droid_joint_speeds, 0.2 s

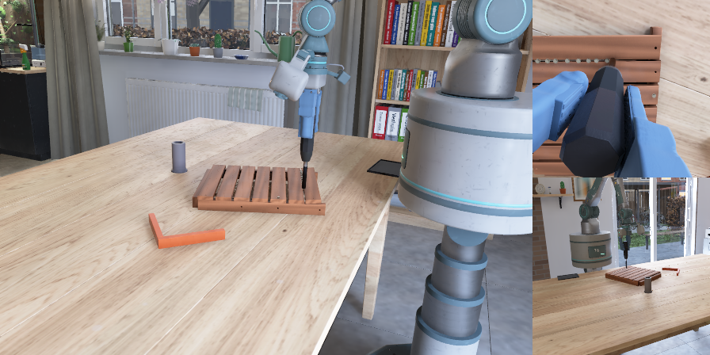R joints -24 30 135 -2 14 21, 379 155 181, 2 1 -100, -8 100 0, 29. Torso joints 285. Base. Camera 65 1122 405, 37 -87 -32, -92 -40 3

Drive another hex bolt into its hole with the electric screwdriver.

[0.00, 0.00, 0.00, 0.00, 0.00, 0.00, 1.00, 0.000, 0.000, 0.000, 0.00]
